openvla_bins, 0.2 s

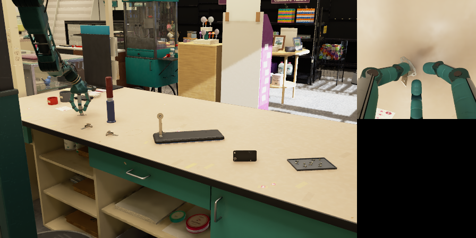R -534 -52 1961, 0 96 29, -73 20 -66, 27, tips 0 -22 153, 19 11 153, -19 11 152. Base. Camera 543, -1 -96 -28

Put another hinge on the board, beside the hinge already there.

126 106 129 128 128 128 47 128 128 128 128 128 128 128 128 128 128 128 128
